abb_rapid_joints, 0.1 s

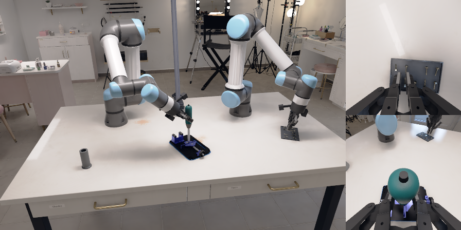R joints 13 10 114 111 43 -107, 437 -12 182, -31 67 -67, 91 43 0, 35. L joints -47 1 132 123 86 21, 410 576 67, -7 -17 -98, -93 37 0, 10. Camera 1625 -210 785, -89 9 -44, 12 99 -3
T_ROB_R: MoveAbsJ [13.5,10.0,113.5,110.8,43.3,-107.2], vmax, fine, tool0;
T_ROB_R: g_MoveTo 34.8;
T_ROB_L: MoveAbsJ [-46.9,1.1,131.8,123.0,86.4,21.2], vmax, fine, tool0;
T_ROB_L: g_MoveTo 10.0;

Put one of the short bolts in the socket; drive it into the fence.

T_ROB_R: MoveAbsJ [13.4,10.0,113.5,110.6,43.3,-107.2], vmax, fine, tool0;
T_ROB_R: g_MoveTo 25.0;
T_ROB_L: MoveAbsJ [-50.4,1.0,135.3,133.4,89.6,18.6], vmax, fine, tool0;
